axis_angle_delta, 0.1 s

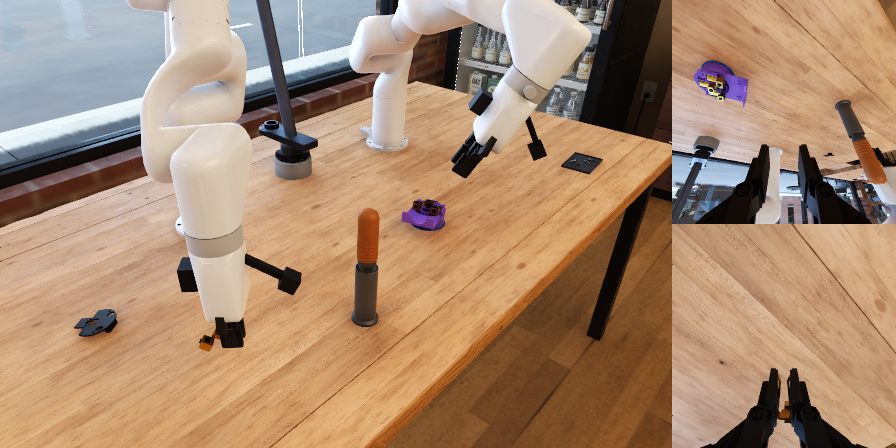R 482 -563 100, 4 3 -100, 69 -72 1, 12. L 552 -71 233, -40 -29 -87, 57 -82 0, 30. Camera 1011 -902 645, -59 62 -51, 73 69 0

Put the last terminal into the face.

right position: 0.1 3.6 2.7; rotation: 0.15 -0.07 -0.99 16.2; gripper: 0.0
left position: 0.0 0.0 0.0; rotation: -0.07 -0.95 0.30 0.1
